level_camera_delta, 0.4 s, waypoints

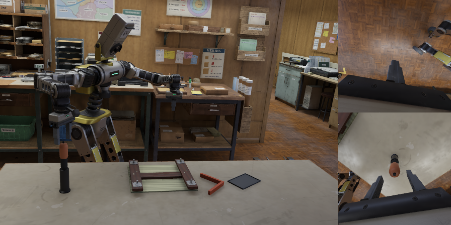R -418 509 1262, 0 100 0, -34 0 -94, 64. L 64 575 2092, 0 100 0, -100 0 -5, 0. Base. Camera 1515, 2 28 96, 100 -6 0

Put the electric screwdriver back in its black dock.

R499478500 L500500500 B500500500
